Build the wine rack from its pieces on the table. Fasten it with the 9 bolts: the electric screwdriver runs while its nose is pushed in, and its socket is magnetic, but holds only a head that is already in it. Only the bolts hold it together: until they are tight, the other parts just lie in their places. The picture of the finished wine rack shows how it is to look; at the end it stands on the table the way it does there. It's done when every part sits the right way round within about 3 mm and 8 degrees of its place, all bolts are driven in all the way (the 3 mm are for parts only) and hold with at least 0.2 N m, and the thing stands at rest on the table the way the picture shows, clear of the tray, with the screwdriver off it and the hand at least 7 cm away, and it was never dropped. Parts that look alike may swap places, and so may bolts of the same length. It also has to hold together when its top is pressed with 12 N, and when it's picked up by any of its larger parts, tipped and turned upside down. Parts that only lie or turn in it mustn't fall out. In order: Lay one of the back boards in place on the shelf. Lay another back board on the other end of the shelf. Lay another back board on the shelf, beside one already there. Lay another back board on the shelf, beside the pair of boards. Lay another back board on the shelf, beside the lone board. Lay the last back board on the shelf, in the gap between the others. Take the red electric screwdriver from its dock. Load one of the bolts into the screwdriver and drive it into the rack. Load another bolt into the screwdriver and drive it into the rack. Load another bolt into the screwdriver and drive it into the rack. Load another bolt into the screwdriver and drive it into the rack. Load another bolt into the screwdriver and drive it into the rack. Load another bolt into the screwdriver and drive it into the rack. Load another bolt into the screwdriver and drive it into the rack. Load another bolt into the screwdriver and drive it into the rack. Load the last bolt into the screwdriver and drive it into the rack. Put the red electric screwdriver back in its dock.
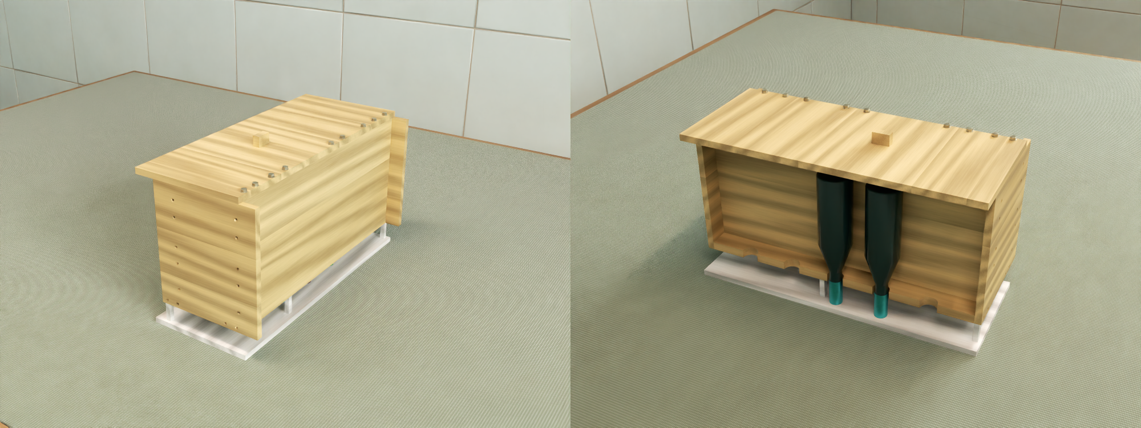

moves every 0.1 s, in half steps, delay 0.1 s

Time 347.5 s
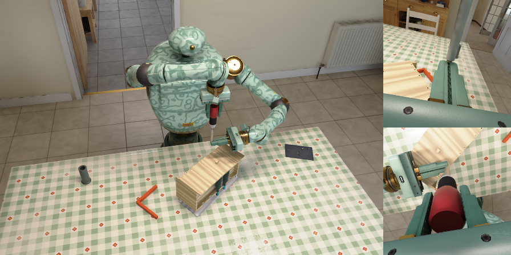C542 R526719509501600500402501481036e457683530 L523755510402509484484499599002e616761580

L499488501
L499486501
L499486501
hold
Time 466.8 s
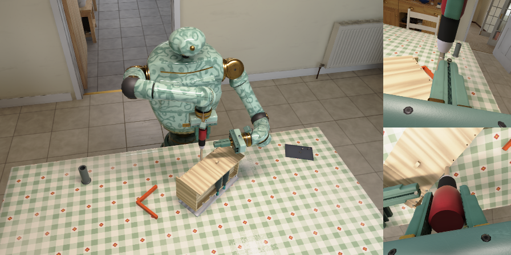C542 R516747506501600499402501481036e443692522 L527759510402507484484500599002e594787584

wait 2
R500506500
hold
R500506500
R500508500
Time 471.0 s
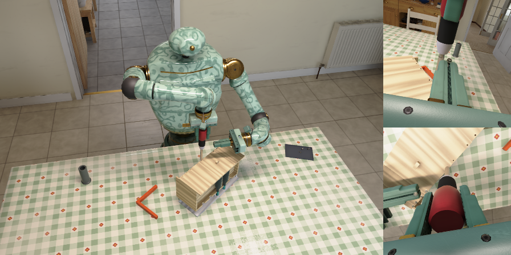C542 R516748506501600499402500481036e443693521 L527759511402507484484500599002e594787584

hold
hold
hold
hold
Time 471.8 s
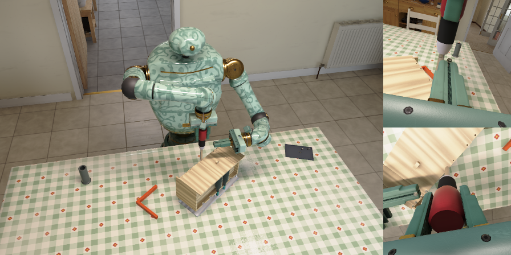C542 R516748506501600499402500481036e443693521 L527759511402507484484500599002e594787584

hold
hold
hold
hold
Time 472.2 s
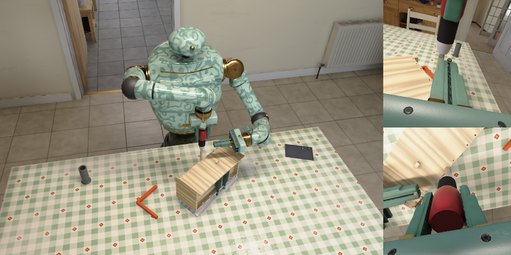C542 R516748506501600499402500481036e443693521 L527759511402507484484500599002e594787584

hold
hold
hold
hold
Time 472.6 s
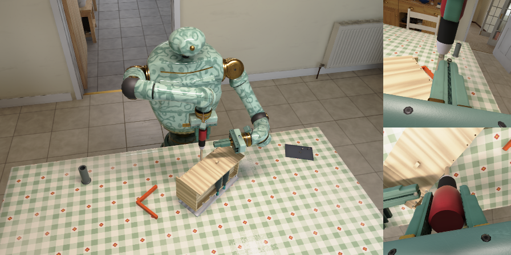C542 R516748506501600499402500481036e443693521 L527759511402507484484500599002e594787584

hold
R500510500
hold
hold
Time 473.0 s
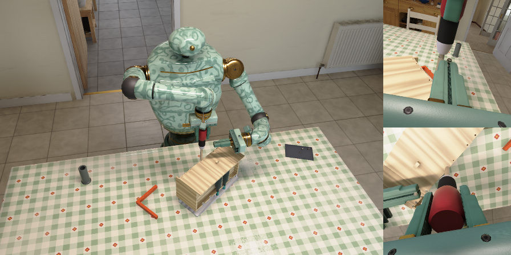C542 R516748506500600499402500481036e443693521 L527759511402507484484500599002e594787584

hold
R500508500
hold
hold
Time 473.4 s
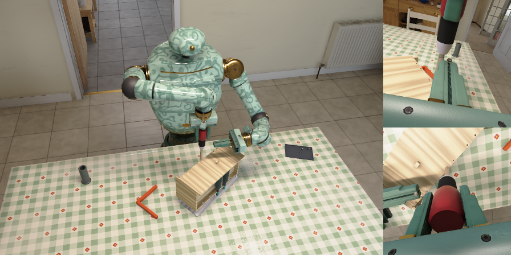C542 R516748506500600499402500481036e443693522 L527759511402507484484500599002e594787584

hold
hold
hold
hold
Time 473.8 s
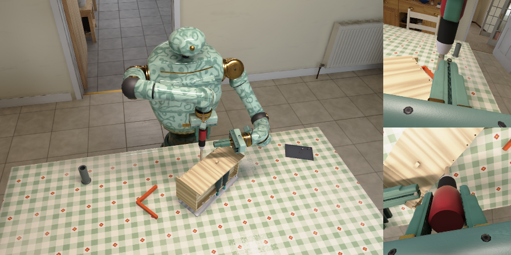C542 R516748506500600499402500481036e443693522 L527759511402507484484500599002e594787584

hold
hold
hold
hold
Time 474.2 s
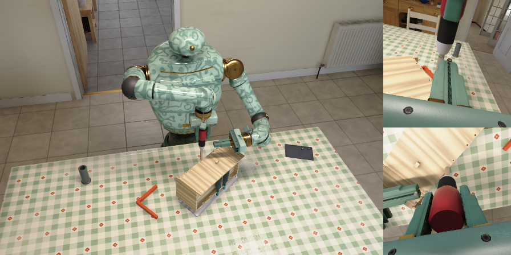C542 R516748506500600499402500481036e443693522 L527759511402507484484500599002e594787584

hold
hold
hold
hold
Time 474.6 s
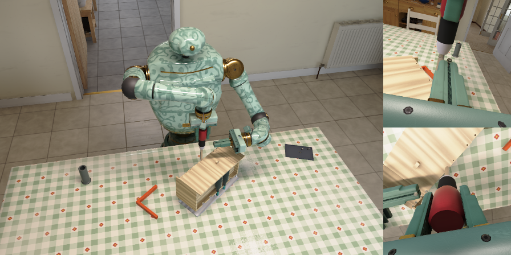C542 R516748506500600499402500481036e443693522 L527759511402507484484500599002e594787584

hold
hold
hold
hold
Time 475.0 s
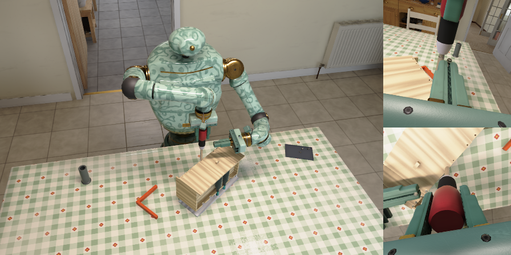C542 R516748506500600499402500481036e443693522 L527759511402507484484500599002e594787584

hold
R500502500
R500492500
R501492501
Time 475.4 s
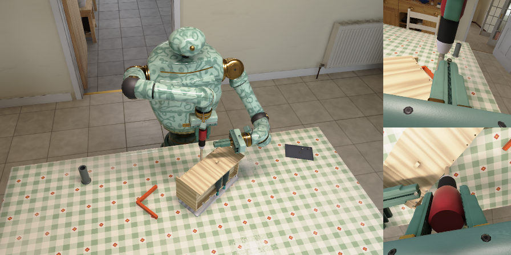C542 R516747506500600500402500481036e443692522 L527759510402507484484500599002e594787584

hold
hold
hold
hold
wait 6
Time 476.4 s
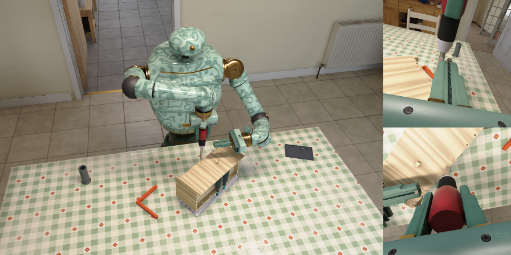C542 R516747506500600500402500481036e443692522 L527759510402507484484500599002e594787584

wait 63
R499502501
R499506501
R499508501
R500508500
R499508501
